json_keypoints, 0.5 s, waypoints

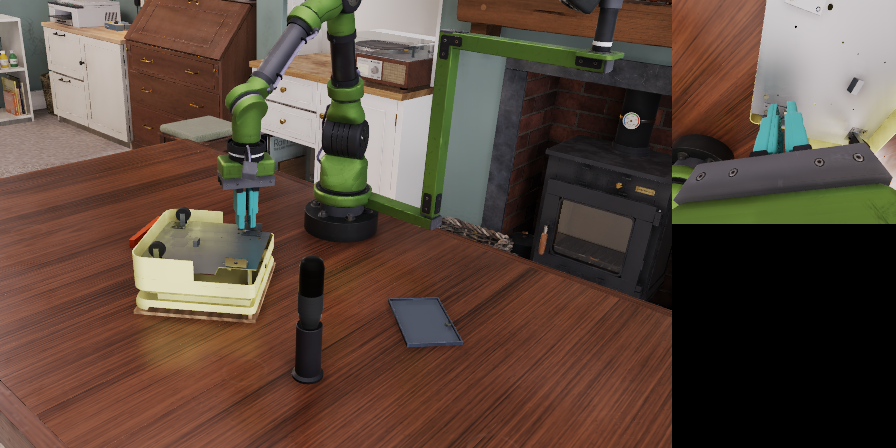R 320 33 883, -2 -4 -100, 89 -46 0, 10. Camera 1057 870 1362, -70 -59 -40, -66 75 5
{"arm": {"points": [322.1, 38.0, 1002.8, 306.7, 40.0, 882.9, 333.4, 26.2, 883.0]}}

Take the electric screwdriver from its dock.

{"arm": {"points": [357.8, 117.0, 1048.7, 333.2, 107.6, 926.5, 403.0, 105.7, 932.6]}}
